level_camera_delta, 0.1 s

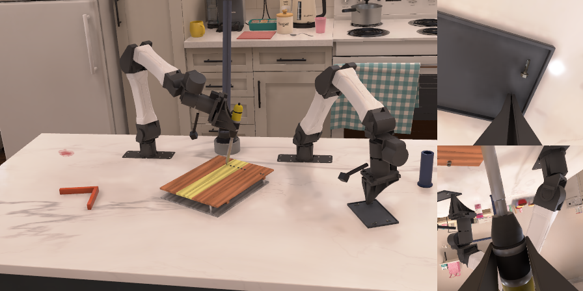R 8 695 1854, 91 41 -6, 7 0 100, 32. L 409 858 1584, 8 100 3, -28 0 96, 1. Camera 1634, -2 38 93, 100 6 0

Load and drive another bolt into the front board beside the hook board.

R486500500500500489496 L500500500500500500499
